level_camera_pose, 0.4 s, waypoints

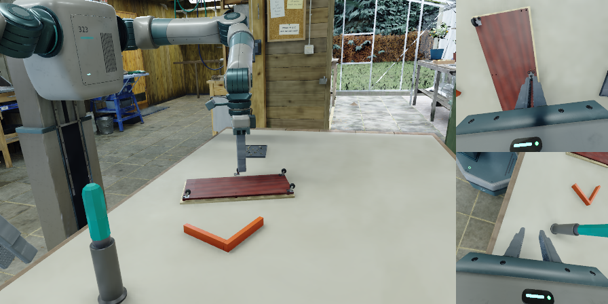R -361 302 446, 33 90 29, 94 -29 -17, 39. L 25 345 924, 0 100 0, -3 0 100, 7. Base. Camera 1156, -2 30 95, 100 5 0
R410575362533590529594471483039 L506586481500600500497500600007 B500500500

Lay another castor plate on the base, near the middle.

R396578335534592518586477454043 L506586481500600500497500600000
